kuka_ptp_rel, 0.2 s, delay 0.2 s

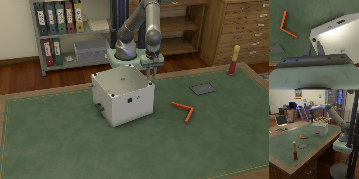R joints -23 36 -41 75 23 77 166, 623 -23 240, -1 0 -100, -6 -100 0, 20. Torso joints 430. Base. Camera 1849 -495 1065, -78 25 -57, 29 96 2

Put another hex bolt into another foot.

PTP_REL {A1 -3.67, A2 -2.43, A3 1.76, A4 3.05, A5 -1.99, A6 -1.65, A7 -4.32}
GRIP(19.7)
